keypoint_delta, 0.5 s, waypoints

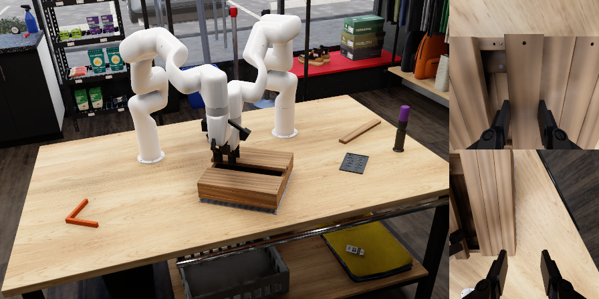R -55 691 1218, 0 100 0, -33 0 -94, 45. L -13 823 1416, 0 100 0, 33 0 94, 37. Camera 946, -3 49 87, 100 6 0

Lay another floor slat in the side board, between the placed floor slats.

R500500499502499501501499501 L499506500489500465514500535
